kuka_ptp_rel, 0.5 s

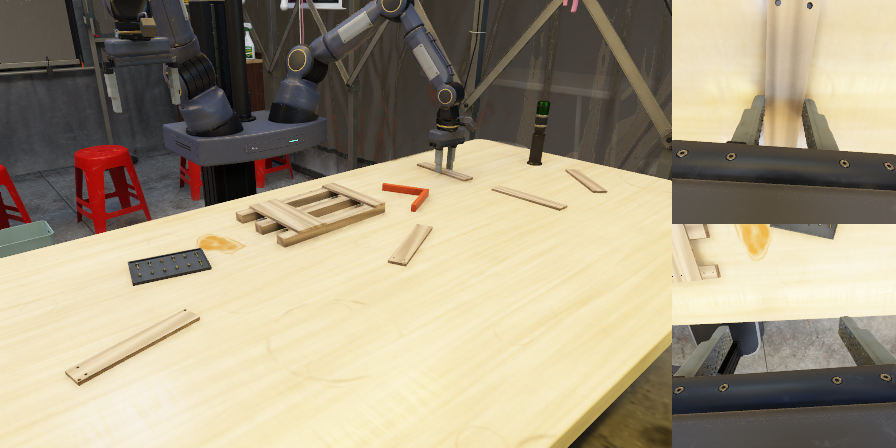R joints -6 13 -38 87 -8 73 -31, 402 -445 302, 0 2 -100, 3 -100 -2, 110. L joints 19 49 -12 85 -14 38 -22, 487 411 17, 0 0 -100, -9 -100 0, 38. Torso joints 515. Base. Camera 1442 -798 477, -71 58 -40, 63 78 0

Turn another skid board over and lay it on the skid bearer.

R: PTP_REL {A1 4.80, A2 0.44, A3 7.21, A4 1.80, A5 16.01, A6 5.67, A7 -20.91}
R: GRIP(86.5)
L: PTP_REL {A1 -0.70, A2 -6.30, A3 2.00, A4 -0.43, A5 5.37, A6 10.26, A7 3.17}
L: GRIP(29.8)
